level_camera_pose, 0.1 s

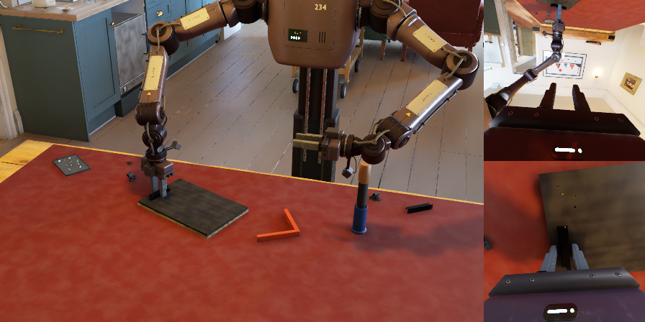R -284 980 1666, 0 100 0, 77 0 -63, 29. L 157 697 1469, -96 0 29, -29 0 -96, 32. Base. Camera 1007, 0 46 89, 100 1 0
R429745667500600500577500437029 L539674617404500529471500404032 B500500500

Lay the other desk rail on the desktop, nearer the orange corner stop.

R429744666 L541675617404501529471500404024
